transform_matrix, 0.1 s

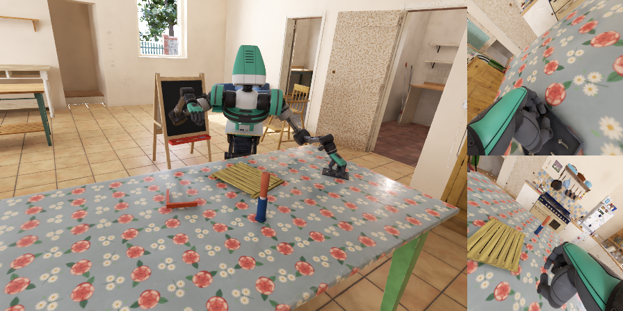R 552 -240 1009, 21 14 -97, 79 55 25, 1, tips 18 35 106, 18 59 108, 6 44 74, -10 40 66, -21 39 59. L 517 556 761, 0 0 -100, -64 -77 0, 2, tips 18 -35 106, 18 -59 108, 7 -44 74, -10 -40 66, -21 -39 59. Base. Camera 1931 0 1424, -92 -3 -38, -6 100 6
right matrix: -0.571 0.795 0.206 0.552 0.821 0.552 0.145 -0.240 0.001 0.252 -0.968 1.009; gripper: 0.001; thumb: 0.018 0.035 0.106; index: 0.018 0.059 0.108; middle: 0.006 0.044 0.074; ring: -0.010 0.040 0.066; little: -0.021 0.039 0.059
left matrix: 0.768 -0.641 -0.002 0.517 -0.641 -0.768 0.005 0.556 -0.005 -0.002 -1.000 0.761; gripper: 0.002; thumb: 0.018 -0.035 0.106; index: 0.018 -0.059 0.108; middle: 0.007 -0.044 0.074; ring: -0.010 -0.040 0.066; little: -0.021 -0.039 0.059
base: 0.000 0.000 0.000

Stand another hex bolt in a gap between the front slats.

right matrix: -0.571 0.795 0.206 0.552 0.821 0.552 0.145 -0.241 0.001 0.252 -0.968 1.009; gripper: 0.002; thumb: 0.018 0.034 0.106; ring: -0.010 0.041 0.065
left matrix: 0.768 -0.641 -0.001 0.516 -0.641 -0.768 0.005 0.556 -0.004 -0.004 -1.000 0.759; thumb: 0.018 -0.035 0.107; index: 0.019 -0.059 0.108
